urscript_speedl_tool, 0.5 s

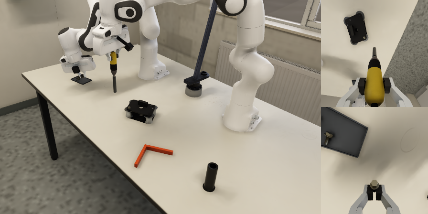R -434 732 1496, 25 97 6, 95 -23 -18, 5. L -192 471 1167, 1 100 0, -55 0 -84, 31. Camera 818, 2 53 85, 100 -4 0

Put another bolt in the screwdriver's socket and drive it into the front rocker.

speedl(in_tool([-0.141, 0.098, -0.029, -0.40, 0.23, 0.51]), a=5) # right
rq_move(255) # right
speedl(in_tool([-0.016, 0.038, -0.022, -0.01, -0.01, 0.01]), a=5) # left
rq_move(255) # left
